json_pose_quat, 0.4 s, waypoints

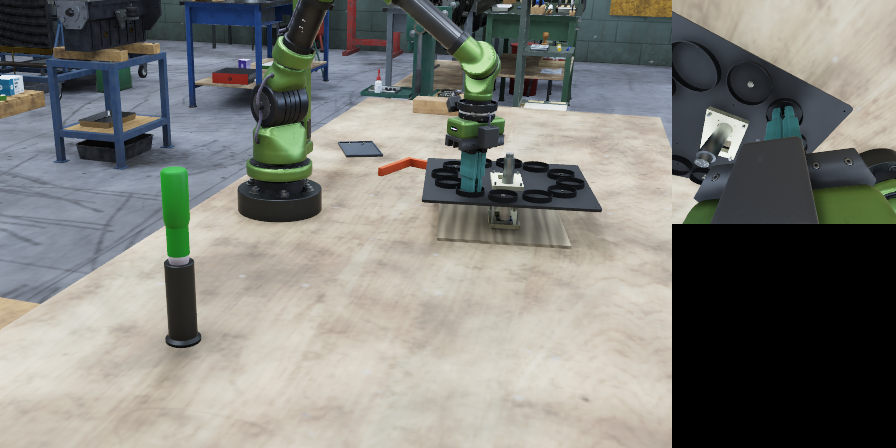R 388 -39 102, 0 0 -100, -68 -73 0, 5. Camera 563 -1418 504, -28 90 -33, 95 30 1
{"arm": {"position": [0.388, -0.039, 0.102], "rotation": [0.000, 0.930, -0.367, -0.002], "gripper": 0.005}}

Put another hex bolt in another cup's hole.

{"arm": {"position": [0.386, -0.040, 0.101], "rotation": [-0.003, 0.692, -0.722, -0.001], "gripper": 0.000}}
